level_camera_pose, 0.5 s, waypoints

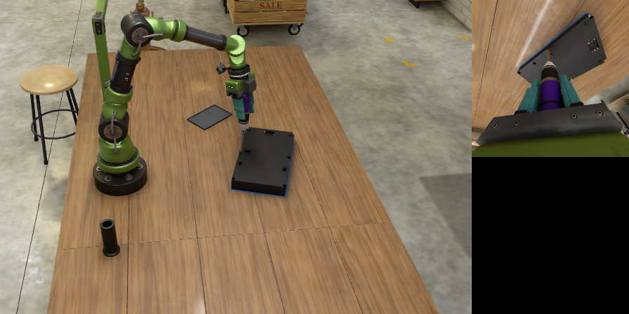R 57 942 1462, 17 98 -14, 60 1 80, 39. Camera 1902, 2 61 79, 100 -3 0
R514736615517598486560501580039

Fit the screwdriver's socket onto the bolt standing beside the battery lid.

R514736615517598486560501580029
